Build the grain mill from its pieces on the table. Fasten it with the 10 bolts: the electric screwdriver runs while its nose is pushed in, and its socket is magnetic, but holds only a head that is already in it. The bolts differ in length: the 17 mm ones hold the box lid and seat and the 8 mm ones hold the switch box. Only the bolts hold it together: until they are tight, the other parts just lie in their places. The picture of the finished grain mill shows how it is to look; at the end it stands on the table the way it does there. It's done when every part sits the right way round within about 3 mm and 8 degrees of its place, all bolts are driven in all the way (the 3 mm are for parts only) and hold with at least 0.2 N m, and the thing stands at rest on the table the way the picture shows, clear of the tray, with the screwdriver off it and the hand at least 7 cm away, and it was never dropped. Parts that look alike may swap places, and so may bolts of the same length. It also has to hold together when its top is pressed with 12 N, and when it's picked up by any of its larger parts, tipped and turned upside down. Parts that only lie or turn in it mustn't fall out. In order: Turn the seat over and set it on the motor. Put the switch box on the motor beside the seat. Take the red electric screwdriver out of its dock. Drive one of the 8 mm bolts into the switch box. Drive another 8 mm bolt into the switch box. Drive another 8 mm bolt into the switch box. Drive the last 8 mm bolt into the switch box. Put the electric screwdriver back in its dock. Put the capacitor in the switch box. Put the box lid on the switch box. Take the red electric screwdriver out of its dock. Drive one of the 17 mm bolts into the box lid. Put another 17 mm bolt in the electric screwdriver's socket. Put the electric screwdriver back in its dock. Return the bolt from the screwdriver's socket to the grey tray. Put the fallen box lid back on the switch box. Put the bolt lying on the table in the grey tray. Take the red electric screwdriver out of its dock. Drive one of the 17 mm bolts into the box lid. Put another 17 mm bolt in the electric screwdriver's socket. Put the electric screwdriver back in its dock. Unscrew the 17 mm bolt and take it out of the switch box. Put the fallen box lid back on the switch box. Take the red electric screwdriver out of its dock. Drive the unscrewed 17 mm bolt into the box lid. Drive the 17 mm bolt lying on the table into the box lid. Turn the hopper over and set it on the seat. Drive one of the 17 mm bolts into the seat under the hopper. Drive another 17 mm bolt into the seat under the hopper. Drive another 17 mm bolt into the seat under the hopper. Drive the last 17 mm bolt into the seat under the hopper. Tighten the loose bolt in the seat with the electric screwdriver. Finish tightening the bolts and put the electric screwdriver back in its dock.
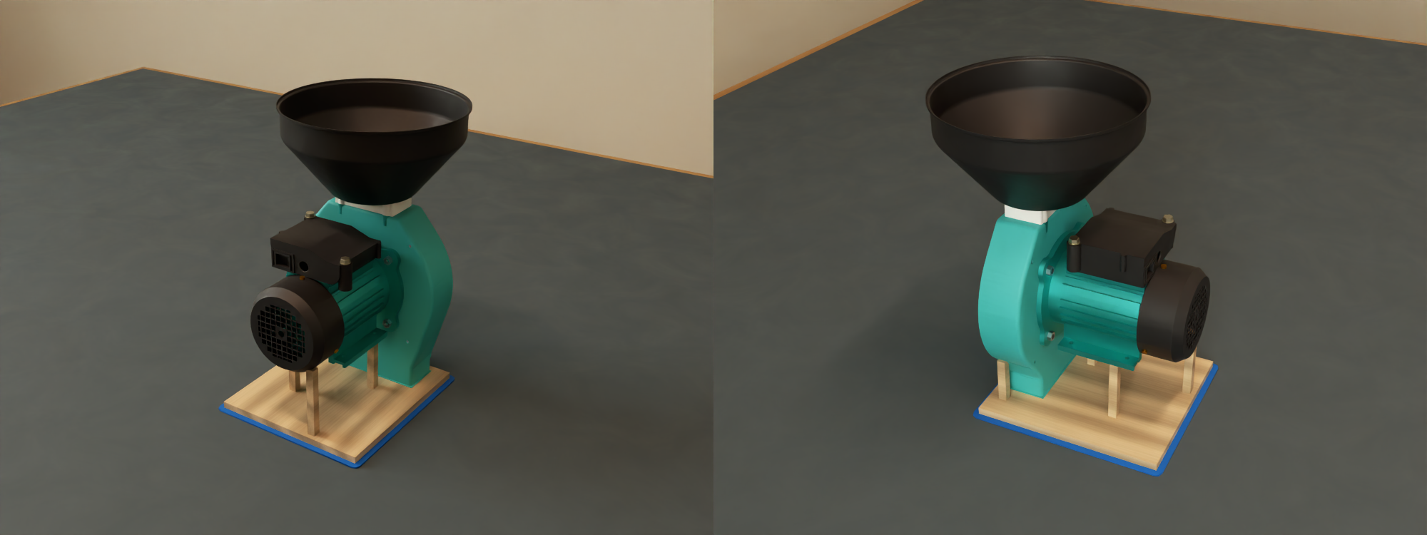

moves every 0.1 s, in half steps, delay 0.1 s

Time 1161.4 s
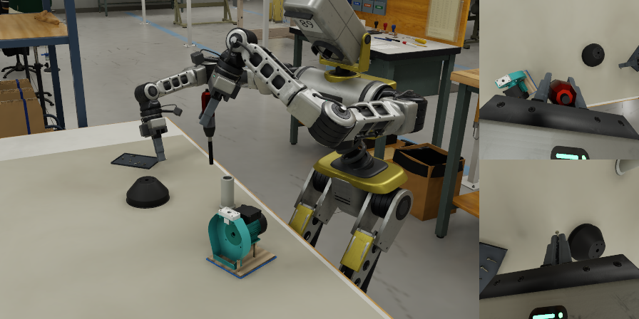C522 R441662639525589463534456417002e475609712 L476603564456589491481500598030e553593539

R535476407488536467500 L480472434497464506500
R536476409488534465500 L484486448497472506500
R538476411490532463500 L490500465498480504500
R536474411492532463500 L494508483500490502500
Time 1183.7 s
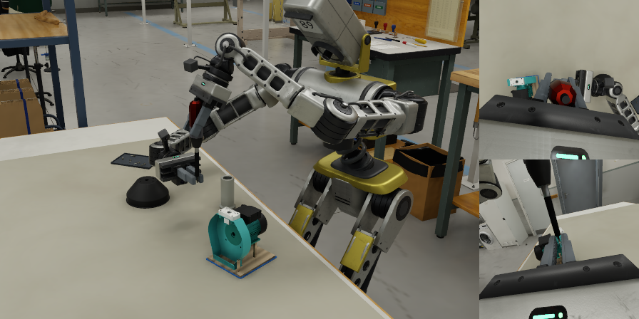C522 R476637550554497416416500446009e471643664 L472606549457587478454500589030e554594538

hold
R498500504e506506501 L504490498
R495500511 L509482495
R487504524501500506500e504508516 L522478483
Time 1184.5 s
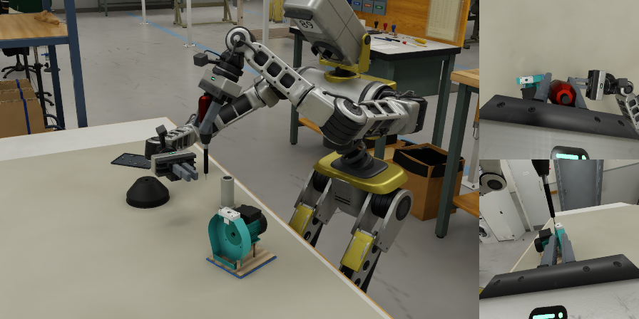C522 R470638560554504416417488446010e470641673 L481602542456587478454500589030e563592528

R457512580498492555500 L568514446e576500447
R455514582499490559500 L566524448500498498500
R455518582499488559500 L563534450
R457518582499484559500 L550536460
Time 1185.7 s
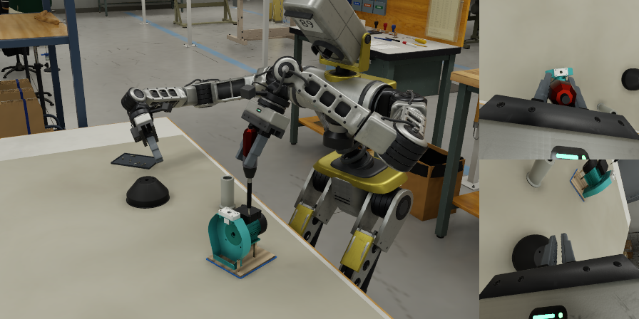C522 R442650614541567438507430429010e470623698 L503614524457587477454500589030e586601515

R454524584507460545500
R454524584511458543500
R452524586513458541500
R454524586513456539500
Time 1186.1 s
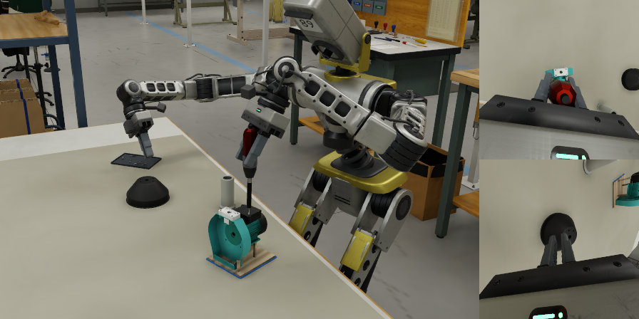C522 R431656633531583453551444435010e471620702 L503614524457587477454500589030e586601515

R456526586513454539500
R454526586516452534500
R454528586518450532500
R454530586520450530500
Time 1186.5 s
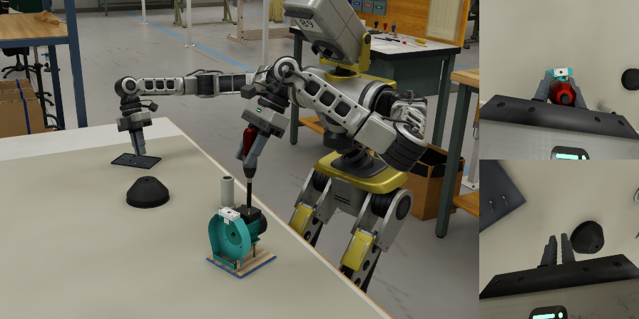C522 R419662654518595474586472458010e472617705 L503614524457587477454500589030e586601515

R452532588521450528500
R455530582521452524500
R462528573518456518500
R470522554516468512500
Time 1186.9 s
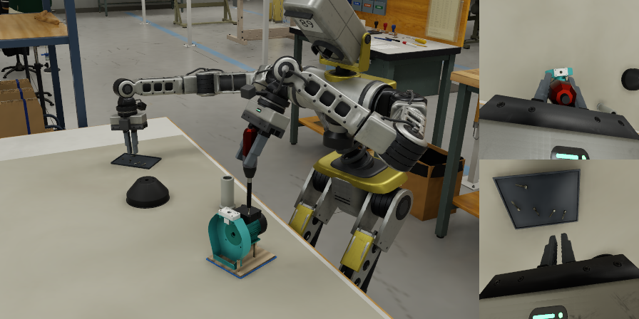C522 R410669673505600493599494491010e472616706 L503614524457587477454500589030e586601515

R480514535511480509500
R490506517505488505500
hold
hold
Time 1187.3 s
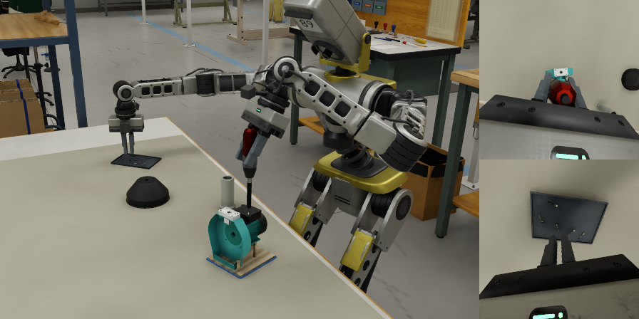C522 R406671680501600500600499505010e473616707 L503614524457587477454500589030e586601515

hold
hold
hold
hold
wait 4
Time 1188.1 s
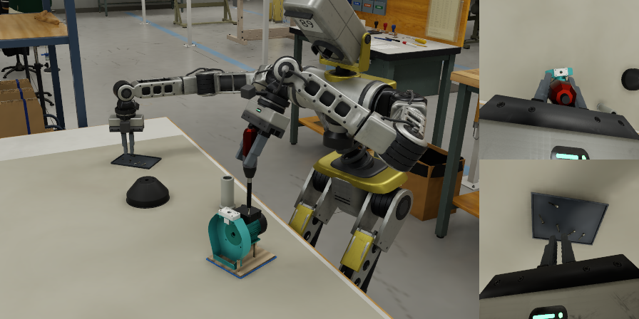C522 R406671680500600500600500505010e473616707 L503614524457587477454500589030e586601515

hold
hold
hold
hold
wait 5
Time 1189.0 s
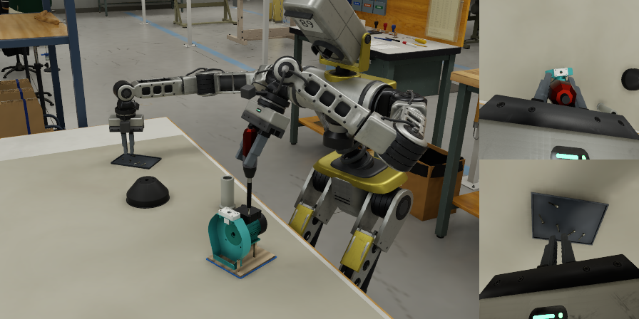C522 R406671680500600500600500505010e473616707 L503614524457587477454500589030e586601515

hold
hold
hold
hold
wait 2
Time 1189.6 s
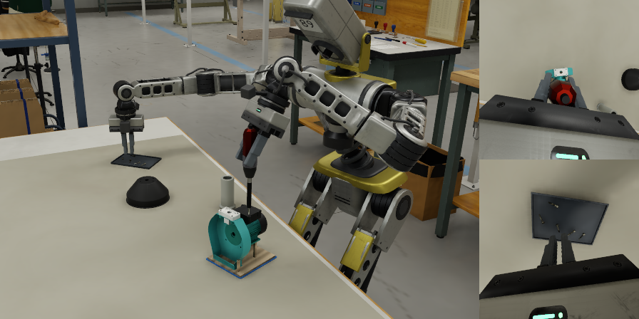C522 R406671680500600500600500505010e473616707 L503614524457587477454500589030e586601515

hold
hold
hold
hold
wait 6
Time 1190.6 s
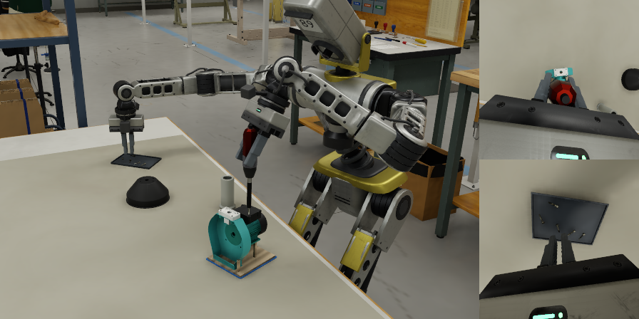C522 R406671680500600500600500505010e473616707 L503614524457587477454500589030e586601515

hold
hold
hold
hold
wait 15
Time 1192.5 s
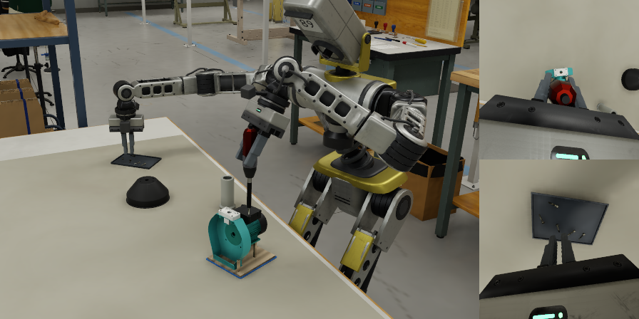C522 R406671680500600500600500505010e473616707 L503614524457587477454500589030e586601515

hold
hold
hold
hold
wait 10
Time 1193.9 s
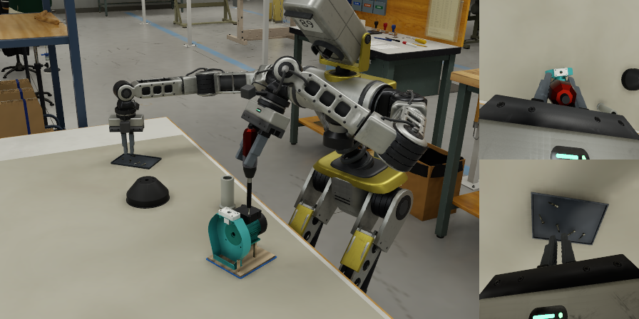C522 R406671680500600500600500505010e473616707 L503614524457587477454500589030e586601515

hold
hold
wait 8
R500504500 L500500500
R500516500 L500502500
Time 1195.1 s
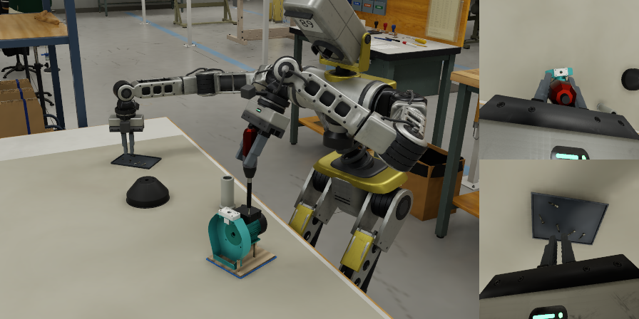C522 R406671680500600500600500505010e473616707 L503614524457587477454500589030e586601515

R500526500 L500506502
R500530500500502500500e500500500 L500506502
R500528500 L500506500e504498500
R498520502
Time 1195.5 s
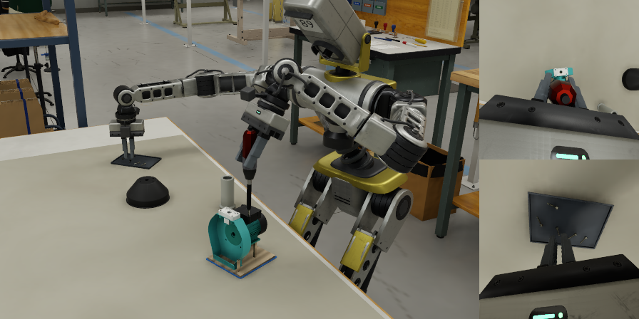C522 R406677680501600500600499504010e472618706 L503616524457587477454500589030e587601515

R498516500 L500504500
R500510500
R500508500
R500504500
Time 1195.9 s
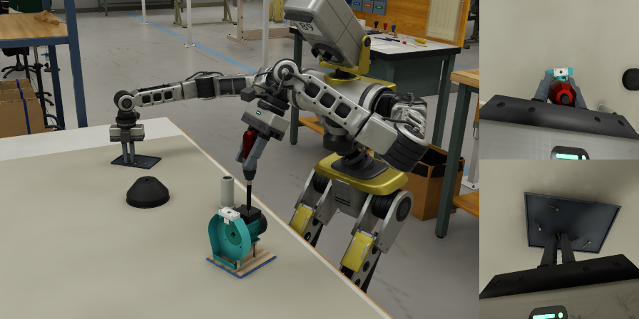C522 R406680680500600500600500504010e472619706 L503616524457587477453500589030e587601515

hold
hold
hold
hold
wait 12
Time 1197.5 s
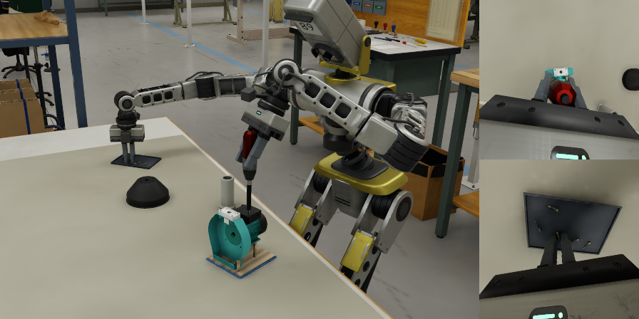C522 R406680680500600500600500504010e472619706 L503616524457587477453500589030e587601515

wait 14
L500500498
L500496498
hold
hold
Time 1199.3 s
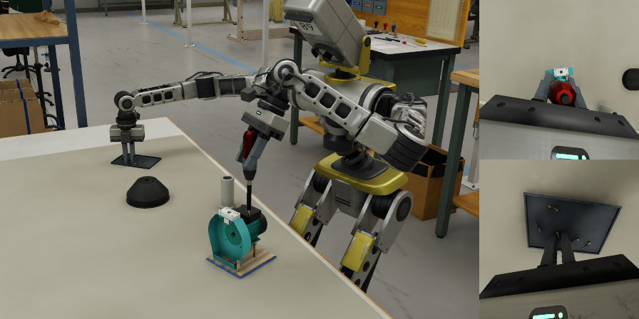C522 R406680680500600500600500504010e472619706 L503615524457587477454500589030e587601515

hold
L498498500
L500502500
L500506500
hold
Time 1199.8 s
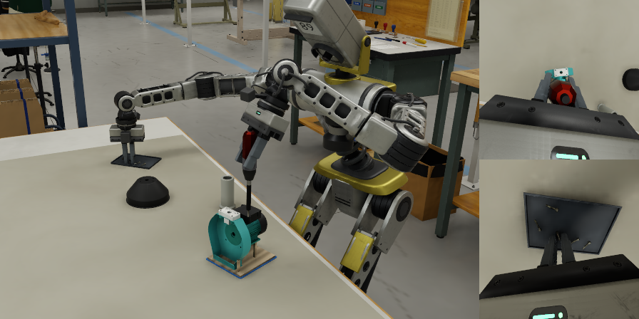C522 R406680680500600500600500504010e472619706 L503616524457587477454500589030e587601515

hold
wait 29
L500502500
L500498500
L500496500
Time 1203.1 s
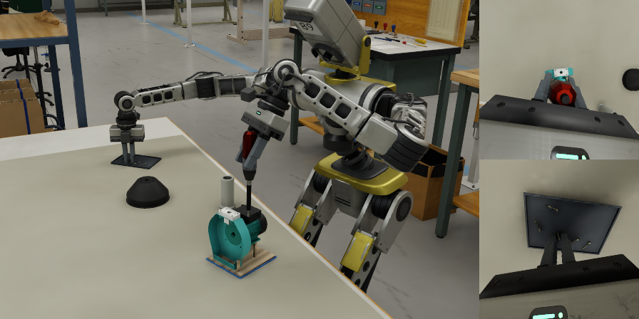C522 R406680680500600500600500504010e472619706 L503616524457587477454500589030e587601515

hold
hold
L502498500
L502502500
L500506500
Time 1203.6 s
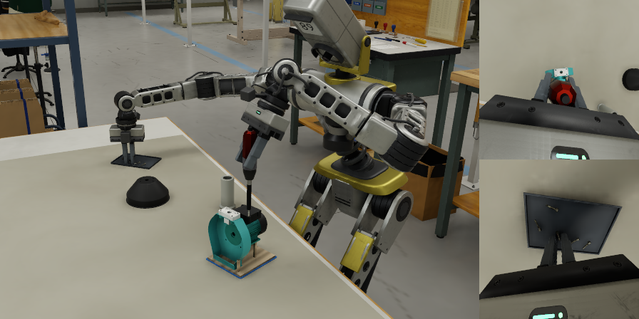C522 R406680680500600500600500504010e472619706 L503615524457587477454500589030e587601515

hold
hold
hold
hold
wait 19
